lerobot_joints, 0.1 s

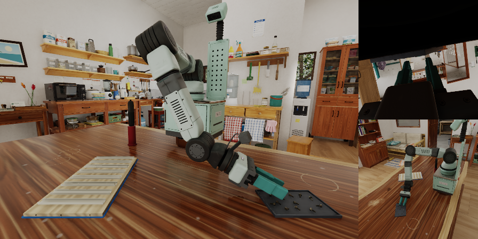R joints -12 80 26 105 100 42 -8, 283 404 33, -21 90 -38, -97 -23 0, 28. Camera 739 405 270, -82 -55 -16, -56 83 1
{"j1.pos": -12.0, "j2.pos": 79.8, "j3.pos": 26.3, "j4.pos": 104.9, "j5.pos": 99.6, "j6.pos": 42.1, "j7.pos": -7.9, "grip.pos": 30}

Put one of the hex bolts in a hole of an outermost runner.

{"j1.pos": -12.1, "j2.pos": 79.9, "j3.pos": 26.2, "j4.pos": 104.8, "j5.pos": 99.6, "j6.pos": 42.2, "j7.pos": -7.9, "grip.pos": 12}
